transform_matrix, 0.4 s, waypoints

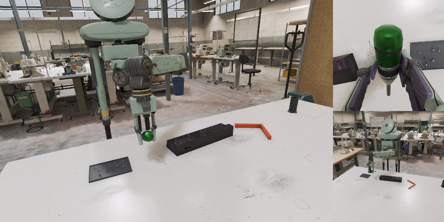R 765 -45 117, 10 -2 -100, -12 -99 0, 37. Base. Camera 1355 -198 429, -87 35 -34, 39 92 -6
matrix: 0.987 -0.125 0.097 0.765 -0.124 -0.992 -0.016 -0.045 0.098 0.003 -0.995 0.117; gripper: 0.037
base: 0.000 0.000 0.000

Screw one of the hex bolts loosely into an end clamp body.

matrix: 0.892 0.446 0.066 0.751 0.445 -0.895 0.031 -0.060 0.073 0.001 -0.997 0.118; gripper: 0.020
